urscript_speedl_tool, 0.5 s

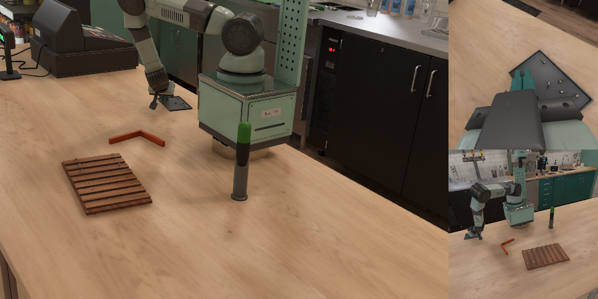R -199 712 2059, 6 62 78, 100 0 -8, 6. Camera 736, 2 41 91, 100 -6 0

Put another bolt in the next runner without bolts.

speedl(in_tool([-0.017, -0.015, -0.099, 0.05, -0.17, -0.05]), a=5)
rq_move(254)
